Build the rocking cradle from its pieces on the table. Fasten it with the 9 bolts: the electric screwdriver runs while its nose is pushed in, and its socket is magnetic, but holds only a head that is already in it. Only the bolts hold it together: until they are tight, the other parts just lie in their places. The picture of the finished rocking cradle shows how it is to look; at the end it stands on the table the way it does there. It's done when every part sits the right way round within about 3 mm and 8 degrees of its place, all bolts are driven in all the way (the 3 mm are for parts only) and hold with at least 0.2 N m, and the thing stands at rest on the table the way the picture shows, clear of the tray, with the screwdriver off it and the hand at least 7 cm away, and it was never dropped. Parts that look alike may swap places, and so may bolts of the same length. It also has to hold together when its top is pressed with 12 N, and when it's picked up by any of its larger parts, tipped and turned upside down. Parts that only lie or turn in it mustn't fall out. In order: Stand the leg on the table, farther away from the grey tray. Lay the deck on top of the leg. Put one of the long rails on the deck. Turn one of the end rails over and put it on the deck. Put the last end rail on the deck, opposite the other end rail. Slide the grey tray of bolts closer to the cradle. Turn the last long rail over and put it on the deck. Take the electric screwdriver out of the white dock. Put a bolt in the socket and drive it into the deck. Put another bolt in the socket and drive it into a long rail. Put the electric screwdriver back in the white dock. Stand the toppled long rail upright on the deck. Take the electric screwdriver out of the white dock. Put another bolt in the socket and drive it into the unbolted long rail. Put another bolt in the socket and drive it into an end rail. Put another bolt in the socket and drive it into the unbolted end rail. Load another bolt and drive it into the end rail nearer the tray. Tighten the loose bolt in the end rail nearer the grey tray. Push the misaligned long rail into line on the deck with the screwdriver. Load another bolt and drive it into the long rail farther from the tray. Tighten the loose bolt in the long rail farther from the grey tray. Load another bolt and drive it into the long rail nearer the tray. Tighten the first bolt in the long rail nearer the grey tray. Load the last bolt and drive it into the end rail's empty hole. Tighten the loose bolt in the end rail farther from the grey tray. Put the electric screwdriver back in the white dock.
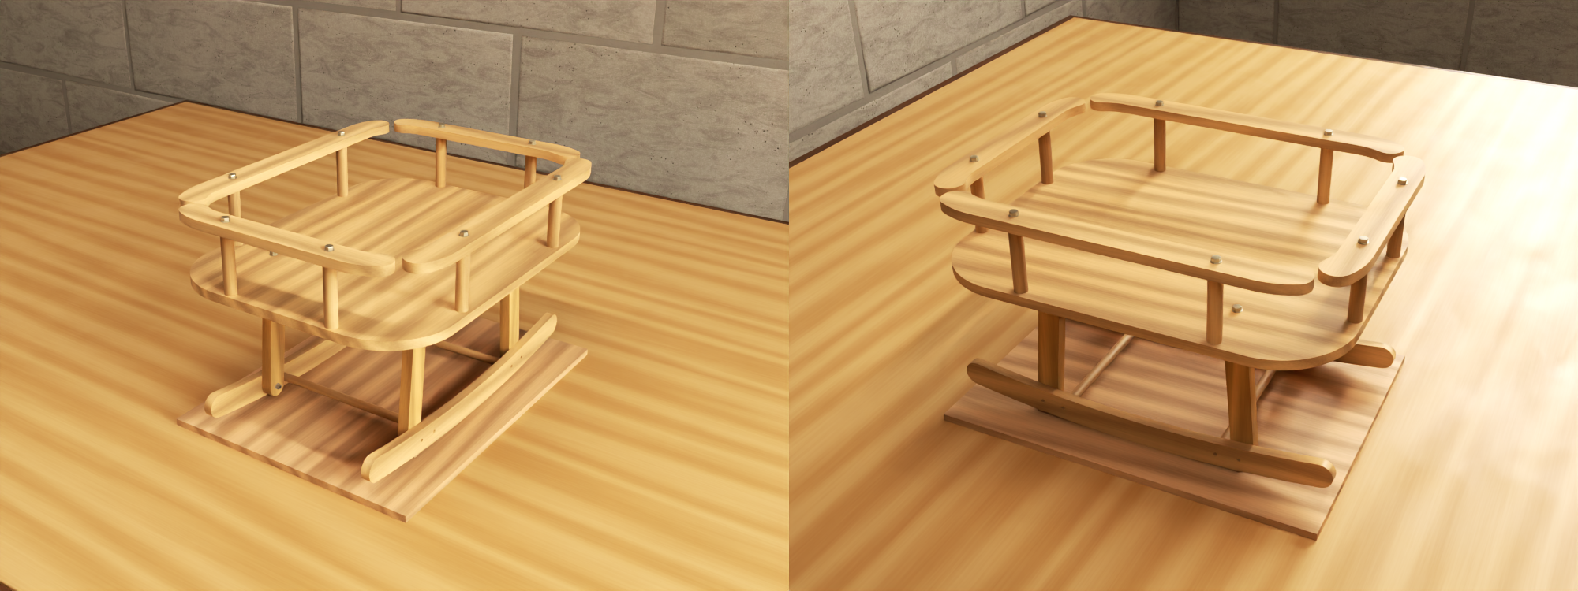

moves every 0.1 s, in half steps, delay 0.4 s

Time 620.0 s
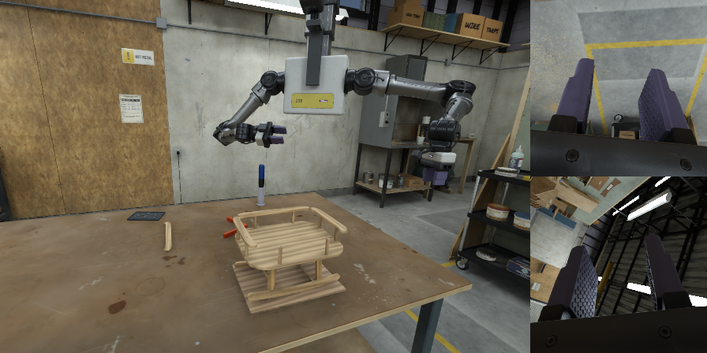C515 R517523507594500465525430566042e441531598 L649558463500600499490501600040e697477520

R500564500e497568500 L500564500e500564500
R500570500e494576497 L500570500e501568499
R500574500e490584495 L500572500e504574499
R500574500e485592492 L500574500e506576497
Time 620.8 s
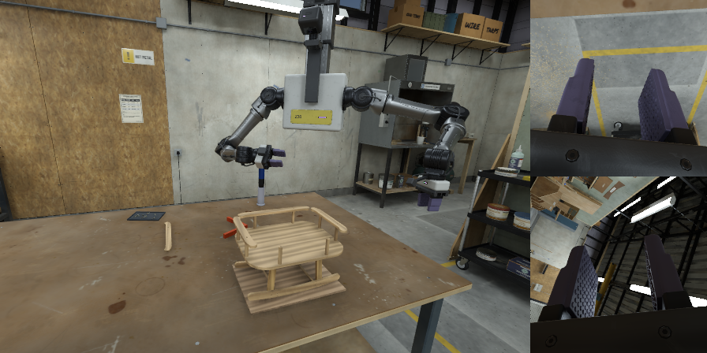C515 R517548507594500465525430566042e444552599 L649583463500600499490501600040e696501521

R499562501e460620483 L500562500e516568491
R500556500e457618480 L500556500e517564489
R500548500e453616478 L500548500e520556490
R499540501e451610480 L500540500e522548488
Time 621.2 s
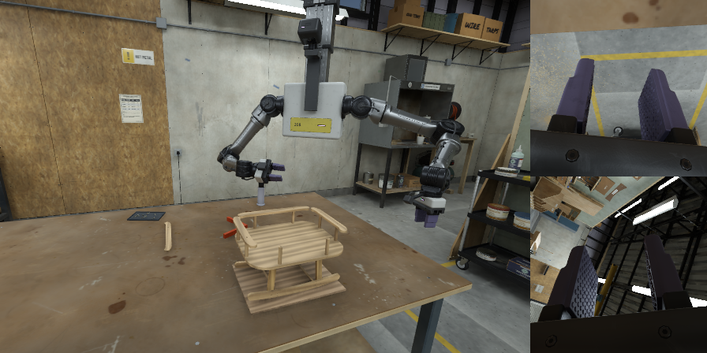C515 R518564507594500465525430567042e446564600 L649599463500600499490501600040e695517521

R499532501e451600480 L500532500e522540488
R499522501e451588480 L500522500e520530490
R500512500e455574481 L500512500e517520489
Re461560481 Le516510491
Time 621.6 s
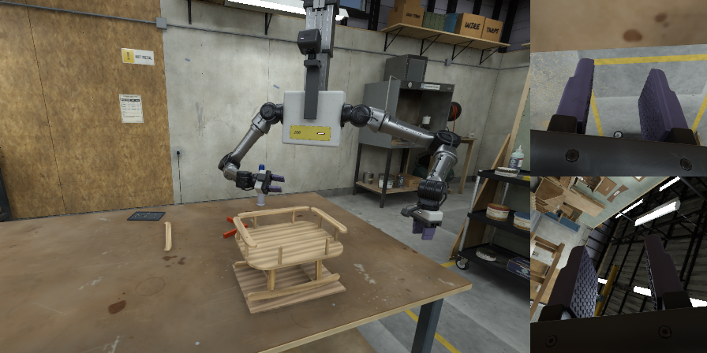C515 R518575507594500465525429566042e447575600 L649610463500600499490501600040e694529522

Re468544486 Le512504492
R499500501e476532489
hold
hold
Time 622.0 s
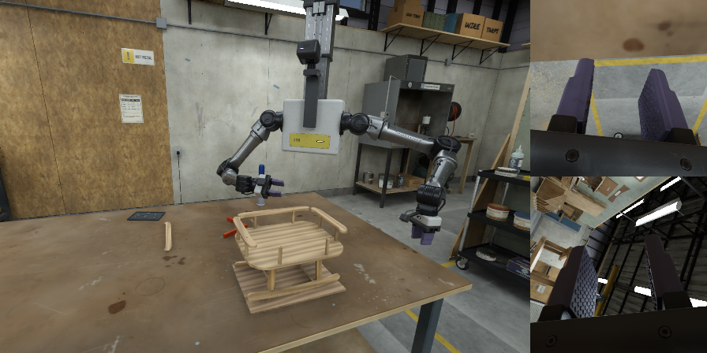C515 R518579507594500465525429566042e445584599 L649615463500600499490501600040e695535521

hold
hold
hold
hold
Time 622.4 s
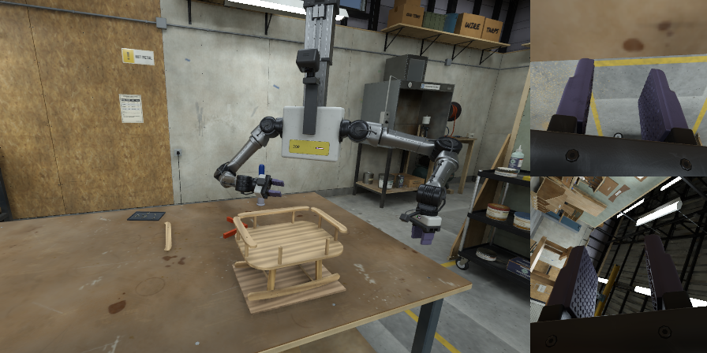C515 R517579507594500465525429566042e441589598 L649614463500600499490501600040e697536521

hold
hold
hold
hold
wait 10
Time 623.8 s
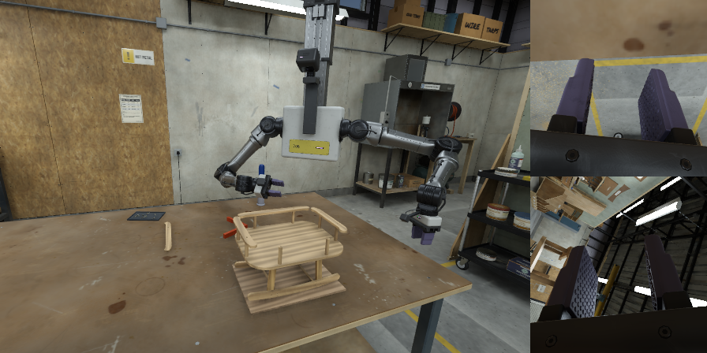C515 R517579507594500465525430566042e442589598 L649614463500600499490501600040e697536520

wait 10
R500500500500500500482
R491492502505500506500
R479480506509500513500
R453480511515500522500
R427490515517500528500
R411498522517502528500
R404502523519502526500
R404506523517502525500
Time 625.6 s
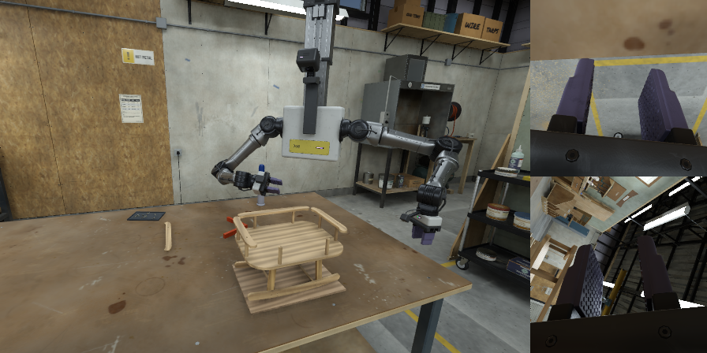C515 R514577508593508465530428563027e438585597 L649614463500600499490501600040e697536520

R403508521516502523500
R404512523516502523500
R407512523515502522500e470440530
R409516522515502522500
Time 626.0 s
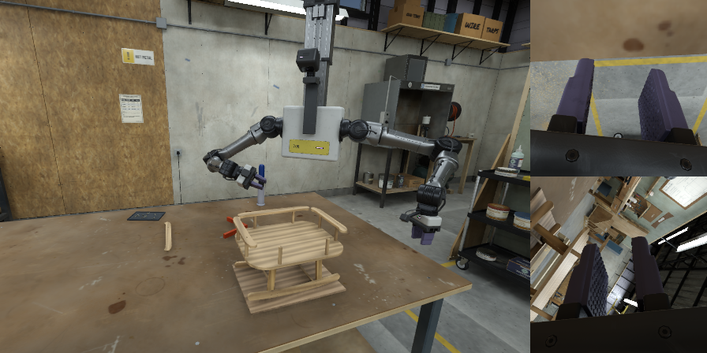C515 R495576513589531466545428552024e425569603 L649614463500600499490501600040e697536520

R407520520513504523500
R406522519513504523500
R403524521515504522500
R403524524513504520500
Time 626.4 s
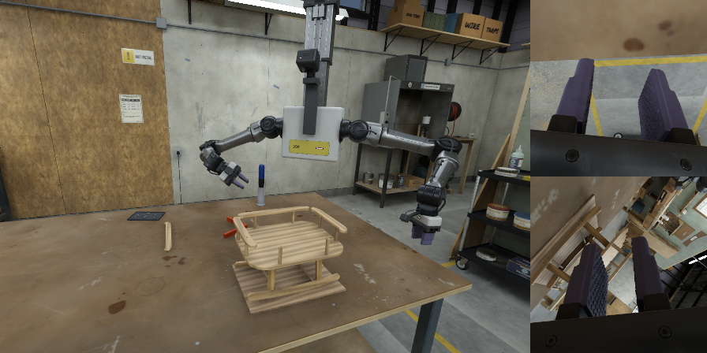C515 R474579518581549469558431543024e418556610 L649615463500600499490501600040e697536521

R405524527512504522500
R407524526513504523500
R406524522513504523500
R406526522512504522500
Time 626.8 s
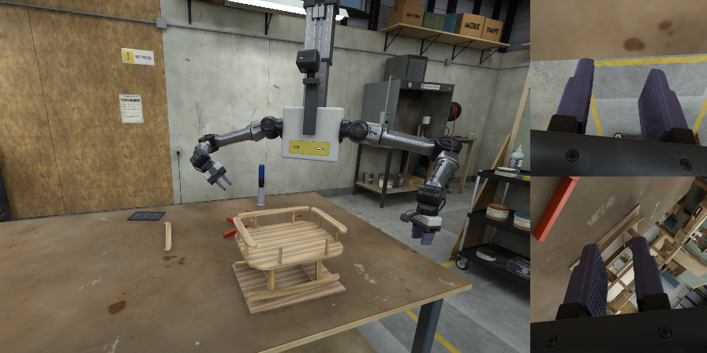C515 R454583522571565473570438535024e415547615 L649614463500600499490501600040e697536521

R407526523512504522500
R409528522512506522500
R409532519513506523500
R410534518513506523500
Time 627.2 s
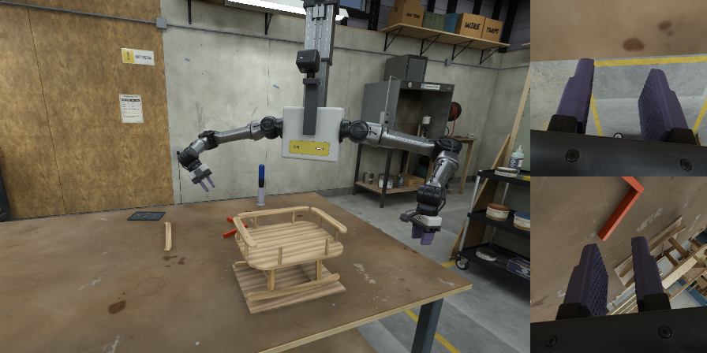C515 R433588528559578477580447527024e414542618 L649614463500600499490501600040e697536521

R410532518510506523500
R410532520512506525500
R411534522512506525500
R410538520512506525500
